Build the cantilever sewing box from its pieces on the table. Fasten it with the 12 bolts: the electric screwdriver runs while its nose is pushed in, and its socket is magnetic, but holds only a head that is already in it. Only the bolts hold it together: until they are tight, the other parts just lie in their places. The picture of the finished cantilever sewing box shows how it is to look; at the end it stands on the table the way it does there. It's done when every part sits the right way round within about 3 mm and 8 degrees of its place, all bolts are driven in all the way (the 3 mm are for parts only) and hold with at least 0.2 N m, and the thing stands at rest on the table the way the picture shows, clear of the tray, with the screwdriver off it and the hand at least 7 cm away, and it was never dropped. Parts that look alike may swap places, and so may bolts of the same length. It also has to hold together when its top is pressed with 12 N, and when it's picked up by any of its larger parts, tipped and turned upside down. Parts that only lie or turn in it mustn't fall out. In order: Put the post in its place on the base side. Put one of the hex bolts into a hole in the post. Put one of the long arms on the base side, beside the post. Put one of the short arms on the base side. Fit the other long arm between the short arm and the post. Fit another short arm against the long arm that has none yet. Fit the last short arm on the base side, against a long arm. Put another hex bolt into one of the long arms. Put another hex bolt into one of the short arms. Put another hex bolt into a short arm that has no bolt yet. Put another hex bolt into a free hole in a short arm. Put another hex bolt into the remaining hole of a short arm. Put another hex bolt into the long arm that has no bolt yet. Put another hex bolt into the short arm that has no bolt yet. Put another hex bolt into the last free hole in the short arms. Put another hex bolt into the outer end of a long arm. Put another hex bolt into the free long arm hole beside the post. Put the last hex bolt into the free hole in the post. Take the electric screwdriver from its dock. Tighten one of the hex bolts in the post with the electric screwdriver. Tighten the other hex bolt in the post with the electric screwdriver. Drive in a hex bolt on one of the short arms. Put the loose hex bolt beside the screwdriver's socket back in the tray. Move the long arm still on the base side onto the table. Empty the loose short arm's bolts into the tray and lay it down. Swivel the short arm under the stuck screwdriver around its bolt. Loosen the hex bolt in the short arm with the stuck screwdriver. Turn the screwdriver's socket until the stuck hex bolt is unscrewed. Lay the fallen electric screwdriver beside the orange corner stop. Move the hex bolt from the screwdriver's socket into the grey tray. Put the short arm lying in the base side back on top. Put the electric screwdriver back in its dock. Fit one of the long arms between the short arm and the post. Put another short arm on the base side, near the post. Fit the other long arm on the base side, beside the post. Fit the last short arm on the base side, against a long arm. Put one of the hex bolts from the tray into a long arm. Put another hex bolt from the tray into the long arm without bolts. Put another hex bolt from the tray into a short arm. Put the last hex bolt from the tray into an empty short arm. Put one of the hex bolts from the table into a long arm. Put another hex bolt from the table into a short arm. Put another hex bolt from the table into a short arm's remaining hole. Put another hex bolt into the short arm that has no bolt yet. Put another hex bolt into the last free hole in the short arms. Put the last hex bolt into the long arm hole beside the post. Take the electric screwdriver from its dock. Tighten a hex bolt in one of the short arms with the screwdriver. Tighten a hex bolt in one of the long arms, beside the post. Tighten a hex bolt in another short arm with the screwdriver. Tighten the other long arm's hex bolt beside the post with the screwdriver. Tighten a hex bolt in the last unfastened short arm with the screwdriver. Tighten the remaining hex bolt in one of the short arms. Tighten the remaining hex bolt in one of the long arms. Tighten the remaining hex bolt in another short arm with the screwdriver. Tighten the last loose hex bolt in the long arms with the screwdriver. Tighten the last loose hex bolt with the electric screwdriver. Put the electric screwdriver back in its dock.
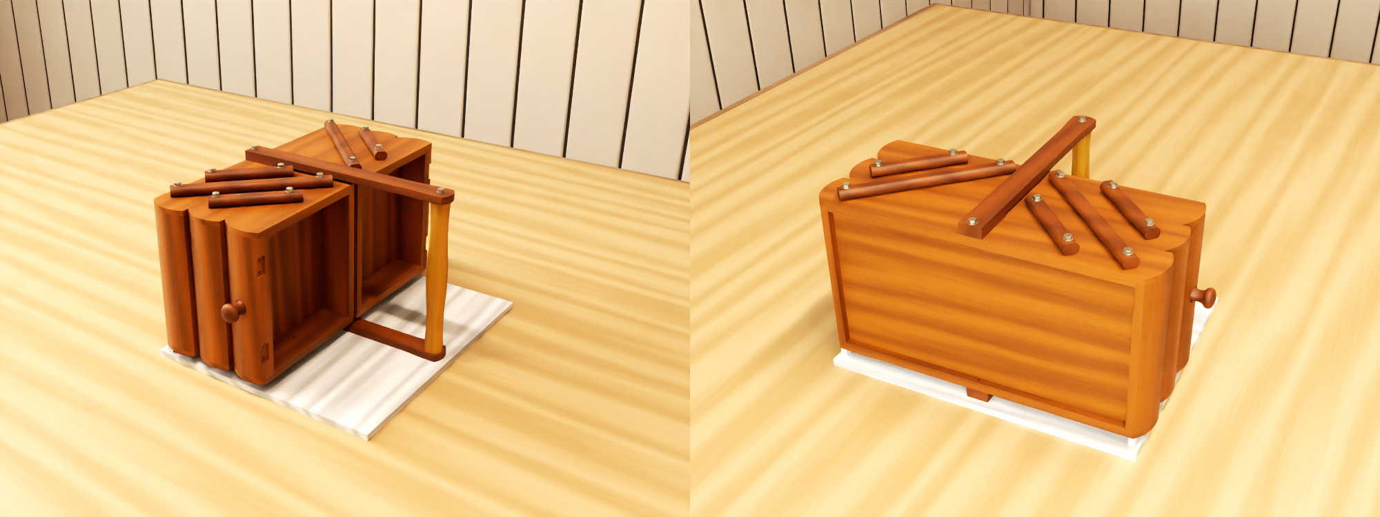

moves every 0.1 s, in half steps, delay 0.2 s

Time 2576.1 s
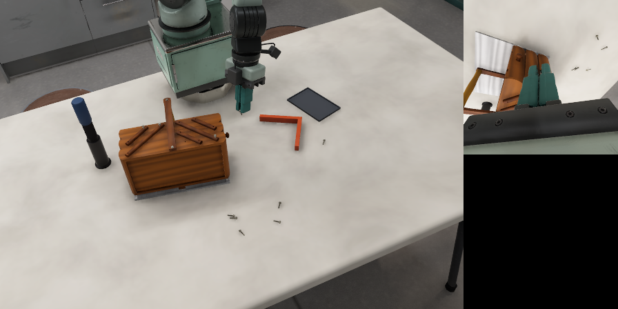C544 R490683478486597481566495425006e494561538

R440498480485534525500
R462512489491520517500
R485520495496508507500
R499516499
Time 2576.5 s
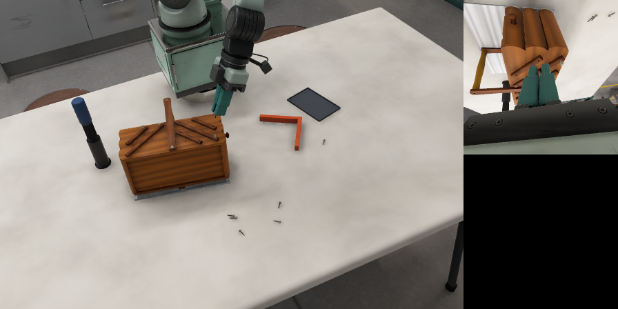C544 R475681473462589476543494410006e510570543

hold
hold
hold
hold
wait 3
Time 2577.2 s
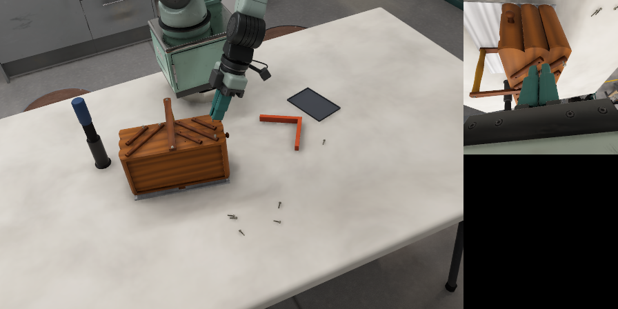C544 R475683473461589475543494410006e511572542

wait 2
R499504501501500501500
R499510501
R500512500
R500510500
R500510500
R500510500
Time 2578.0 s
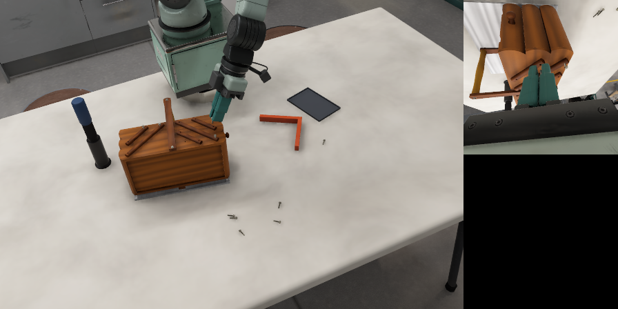C544 R475685473461589476543495410006e512573541

R500508500
R499506499
R499504499
R500504500
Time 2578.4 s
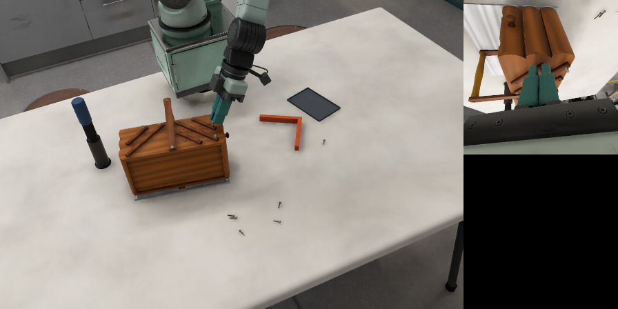C544 R475687473461589476543495410006e512574540

R500500500
hold
hold
hold
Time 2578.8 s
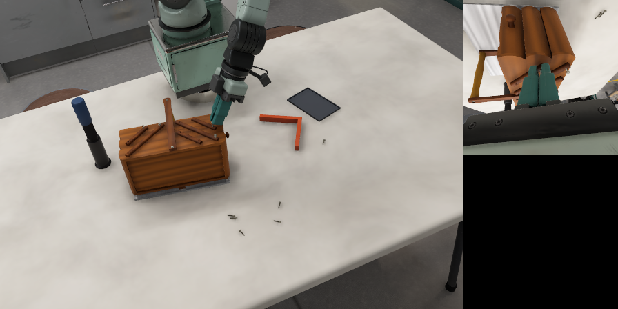C544 R475687473461589476543495410006e513574540

hold
hold
hold
hold
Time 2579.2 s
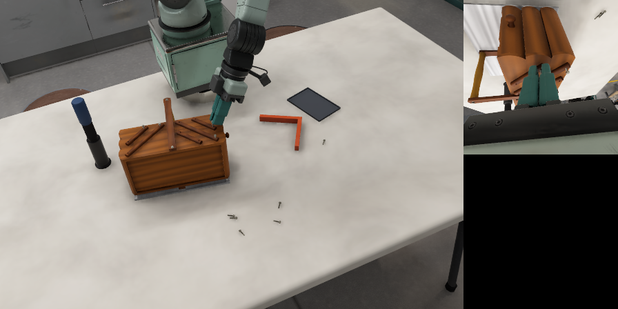C544 R474687473461589476543495410006e512574540

hold
hold
hold
R503502500
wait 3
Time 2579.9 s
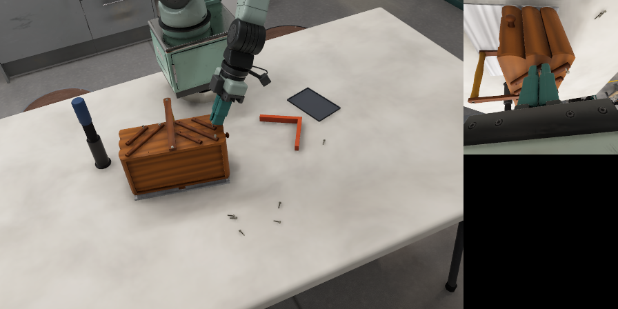C544 R475687473461589476543495410006e513575540

R500502500
R500504500
R500504500
hold
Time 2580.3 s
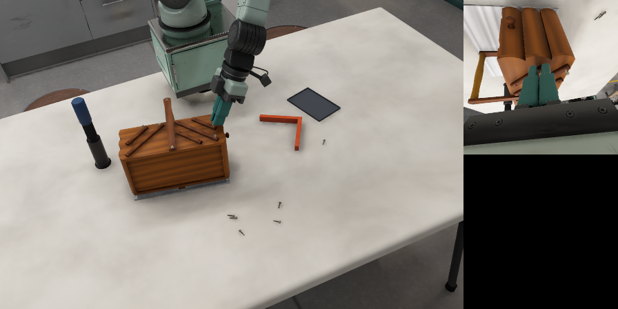C544 R475688473461589476543495410006e513575540

R499504499
hold
R500504500
R501504499
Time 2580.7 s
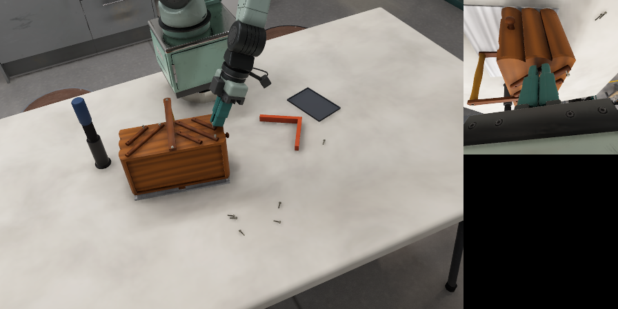C544 R475688473461589476543495410006e513575539

hold
R500504500
R500504500
R500504500
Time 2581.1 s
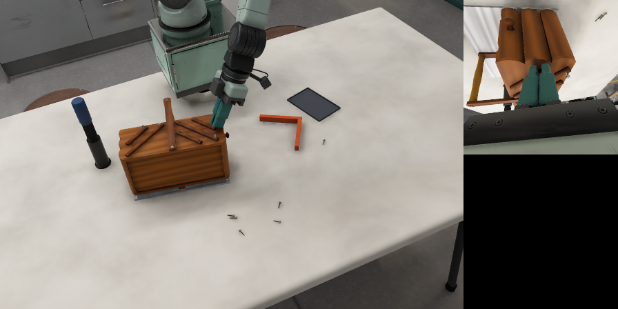C544 R475689473461589476543495410006e513576538

R500506500
hold
R500500500
hold
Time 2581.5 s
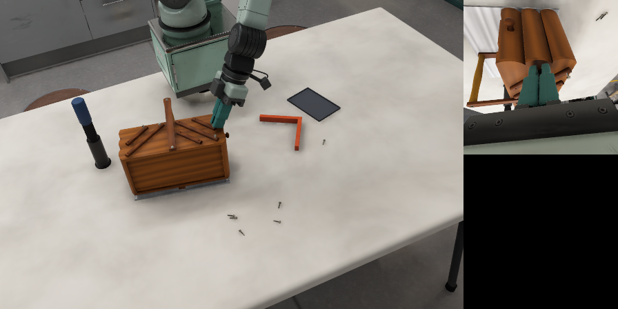C544 R475689473460589476543495410006e514576539

hold
hold
hold
hold
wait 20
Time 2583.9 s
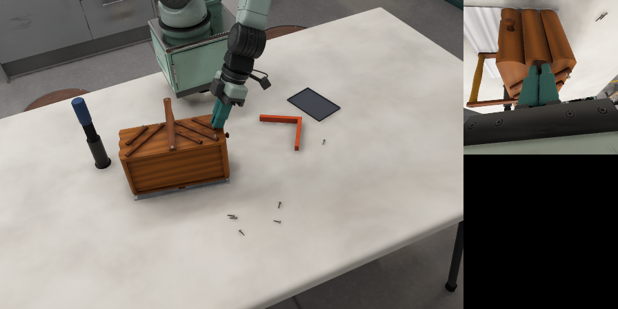C544 R475689473461589476543495410006e513576538

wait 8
R500500500500500500514
R500500500500500500507
hold
hold
R500496500
R500482500
R508468500500494500500
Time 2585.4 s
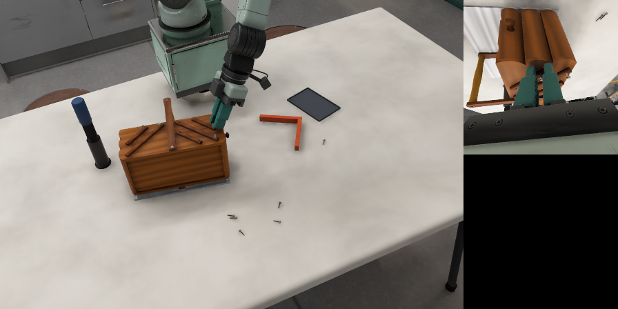C544 R475689473461589476543495410013e513576539

R538464497504474496500
R567470495506456492532
R586490499509444489500
R590512506512438492500
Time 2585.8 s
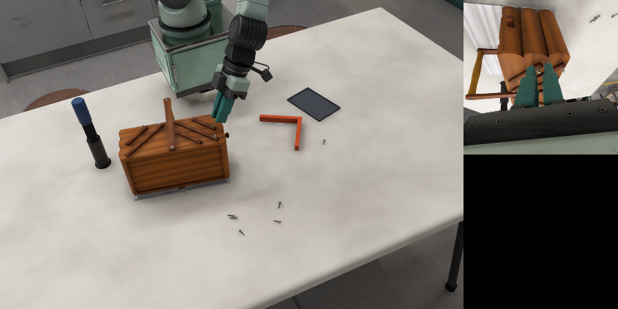C544 R480683472466590473554495416013e508569543

R592526513512436492500
R590534523514436492500
R582538530514436495500
R578540534514436495500
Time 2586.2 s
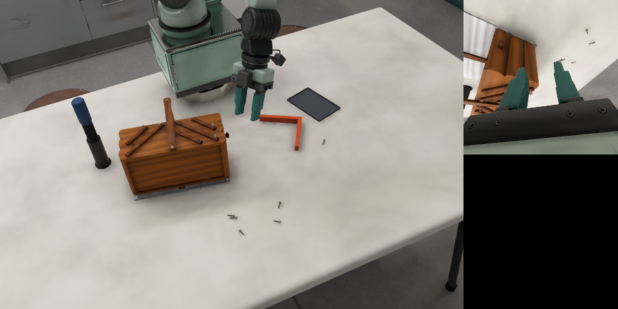C544 R500686474486594469586497449045e502565540

R578540534516436496500
R580538530516436499500
R578538525516438502500
R580538524516438502500
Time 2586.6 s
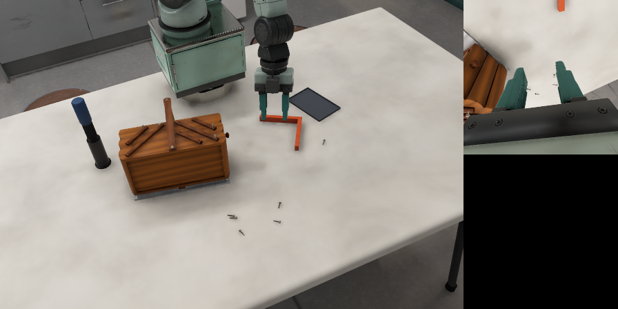C544 R518695482501597477600498496045e499568531

R581538523514436503500
R580538521514436506500
R576538520512438507500
R570536517510444507500
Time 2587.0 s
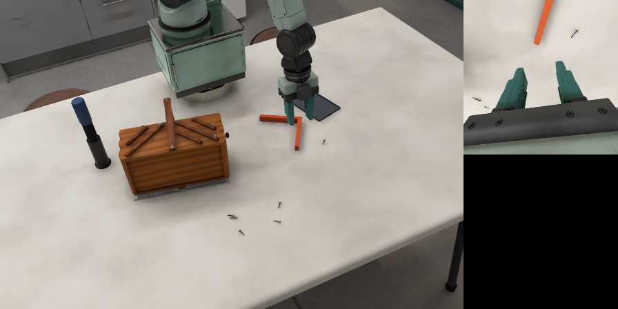C544 R535703487506599490590499543045e502576522

R558530515508454506500
R546526514505462506500
R525522507503478503500
R511518503501490501500
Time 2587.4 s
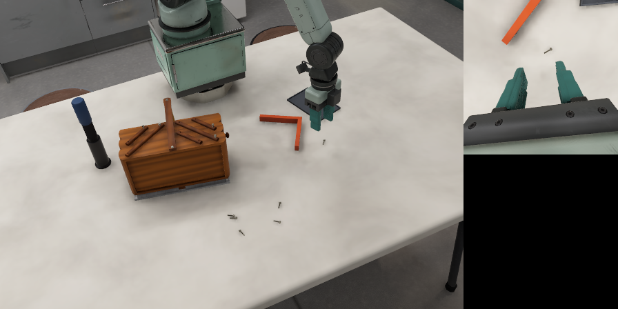C544 R549710491502600499567499574045e508587517

R503510500
R501502501
hold
R500500500
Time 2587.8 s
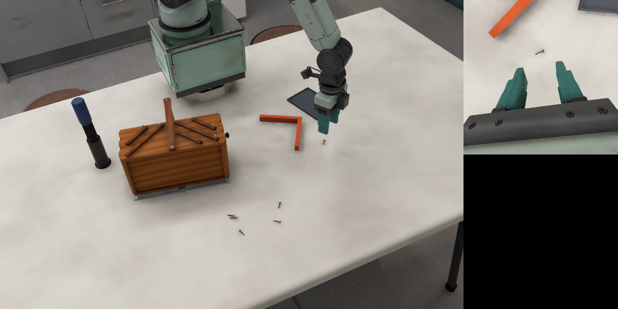C544 R552713492501600500561500579045e509589516

hold
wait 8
R500500500501498501500
R499502501504490504500
R498504504507478510500
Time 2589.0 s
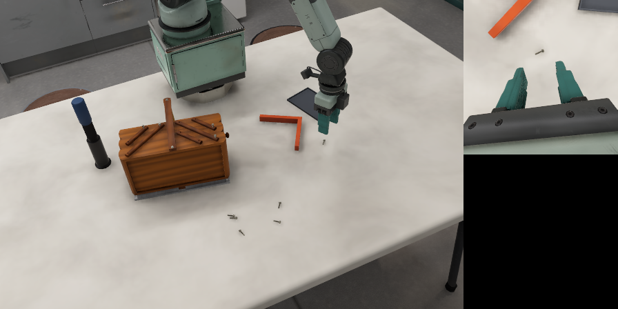C544 R552713492500600500561499580045e509589516

R496506507509464516500
R494506508511452523483
R493506507510444529500
R493506507509440533500
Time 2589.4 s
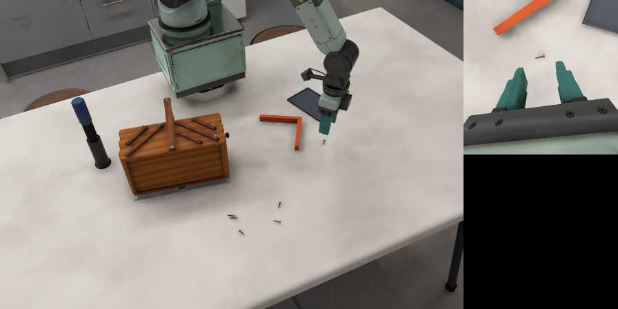C544 R551714493488599505539500592045e511594514

R491506505503440533500
R493506504500440533500
R494506503497440532500
R494506500493442531500
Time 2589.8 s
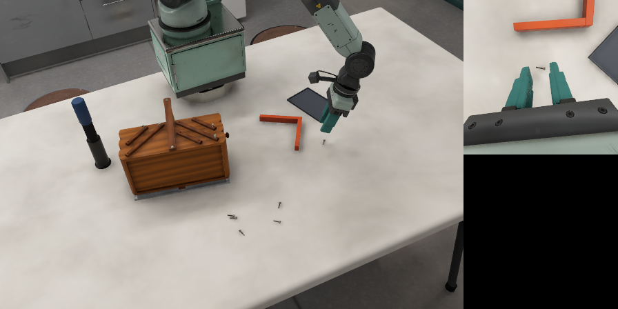C544 R549716494463593497493500600028e519603518

R496506498490440531500
R499504496486440529500
R499502496482440528500
R502502496479440525500
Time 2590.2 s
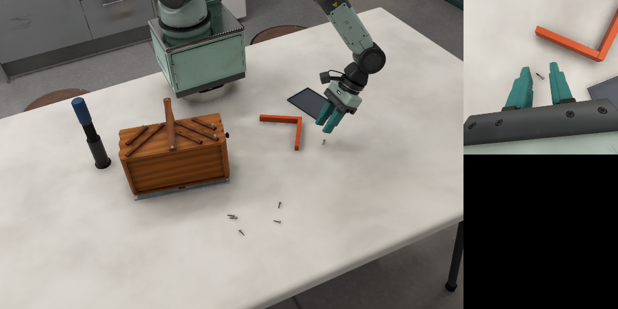C544 R548717494449581471449500586028e527607528

R504502496478442523500
R506504497478446520500e526510560
R506508500480454513500
R504514499484466509500
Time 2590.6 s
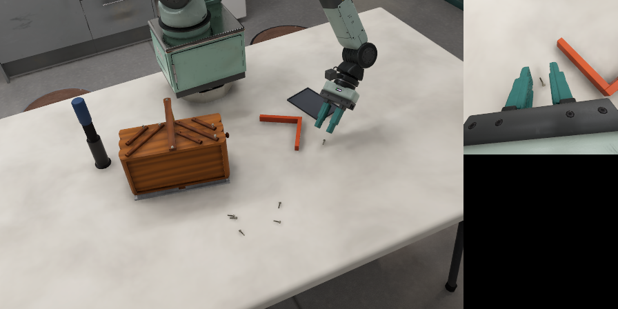C544 R549717493457565437417499556028e534609542

R503520500490480507500
R500522500
R500514500
hold
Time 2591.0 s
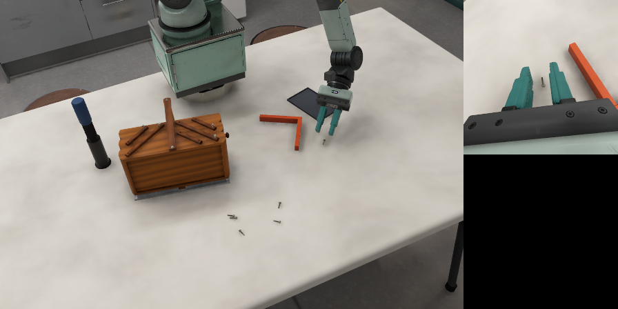C544 R549721493465557426409499542028e537614548

hold
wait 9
R500500500500500500485
R501506501
R504514502499502499500
